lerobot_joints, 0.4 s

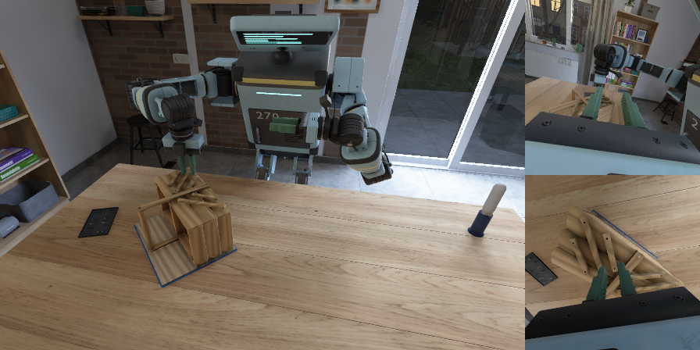R joints 118 46 -85 102 -87 96 53, 505 -233 986, 0 0 -100, -7 100 0, 21. L joints 67 23 -20 113 106 -64 -34, 464 39 1151, 0 -100 0, -100 0 0, 34. Torso joints 416. Base. Camera 1213 162 1468, -82 -18 -54, -21 98 0
{"right_j1.pos": 118.0, "right_j2.pos": 46.1, "right_j3.pos": -85.3, "right_j4.pos": 102.5, "right_j5.pos": -86.8, "right_j6.pos": 96.4, "right_j7.pos": 52.6, "right_grip.pos": 19, "left_j1.pos": 66.9, "left_j2.pos": 23.3, "left_j3.pos": -19.6, "left_j4.pos": 113.0, "left_j5.pos": 106.1, "left_j6.pos": -64.0, "left_j7.pos": -33.6, "left_grip.pos": 31, "t1.pos": 415.7, "forward.pos": 0.0, "left.pos": 0.0, "turn_left.pos": 0.0}

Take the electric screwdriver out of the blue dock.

{"right_j1.pos": 118.1, "right_j2.pos": 46.1, "right_j3.pos": -85.2, "right_j4.pos": 102.4, "right_j5.pos": -86.7, "right_j6.pos": 96.4, "right_j7.pos": 52.6, "right_grip.pos": 19, "left_j1.pos": 67.9, "left_j2.pos": 24.5, "left_j3.pos": -19.1, "left_j4.pos": 113.4, "left_j5.pos": 106.4, "left_j6.pos": -64.7, "left_j7.pos": -32.0, "left_grip.pos": 31, "t1.pos": 415.7, "forward.pos": 0.0, "left.pos": 0.0, "turn_left.pos": 0.0}
